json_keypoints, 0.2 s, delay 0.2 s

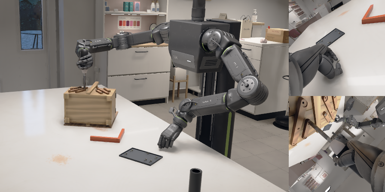R 582 -192 289, 78 60 -18, -62 76 -19, 0, tips 14 40 102, 19 46 104, 5 27 96, -11 39 103, -23 39 90. L 351 227 -3, 8 -21 -97, -93 -37 0, 3, tips 15 -28 90, 15 -51 91, 5 -36 62, -8 -33 56, -18 -33 50. Base. Camera 1152 1483 622, -47 -84 -26, -88 48 4
{"right": {"points": [487.7, -263.0, 310.7, 587.9, -199.2, 290.7, 575.4, -184.0, 286.8], "thumb": [14.0, 40.0, 101.5], "index": [18.9, 45.7, 103.6], "middle": [4.9, 26.9, 96.4], "ring": [-10.5, 39.1, 102.6], "little": [-22.7, 38.7, 90.3]}, "left": {"points": [340.5, 252.1, 113.8, 340.0, 222.4, -3.0, 361.3, 230.9, -3.0], "thumb": [14.7, -28.2, 90.0], "index": [15.0, -51.1, 91.4], "middle": [5.1, -36.2, 62.3], "ring": [-8.0, -33.4, 55.6], "little": [-17.7, -32.9, 50.3]}, "base": [0.0, 0.0, 0.000]}

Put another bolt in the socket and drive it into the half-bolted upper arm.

{"right": {"points": [487.7, -262.8, 311.6, 587.7, -199.0, 291.1, 575.3, -183.9, 287.3], "thumb": [15.0, 55.4, 94.2], "index": [16.6, 32.3, 97.9], "middle": [5.2, 25.1, 95.4], "little": [-21.8, 36.4, 90.0]}, "left": {"points": [340.6, 252.2, 111.9, 341.4, 223.0, -4.9, 360.0, 230.4, -4.9], "thumb": [14.7, -34.2, 88.0], "index": [16.0, -45.1, 89.4], "middle": [5.1, -36.2, 59.3], "ring": [-8.0, -33.4, 52.6], "little": [-17.2, -32.9, 47.9]}, "base": [0.0, -0.2, 0.000]}
